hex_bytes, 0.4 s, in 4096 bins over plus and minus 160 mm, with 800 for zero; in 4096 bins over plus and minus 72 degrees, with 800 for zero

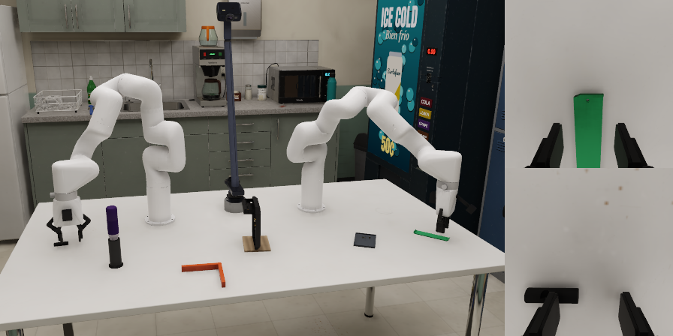R -664 750 1662, 0 100 0, 95 0 30, 56. L 724 728 1732, 0 100 0, -57 0 -82, 48. Camera 785, 0 28 96, 100 0 0

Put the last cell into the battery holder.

85480080E8008008005E8800800800800800800736
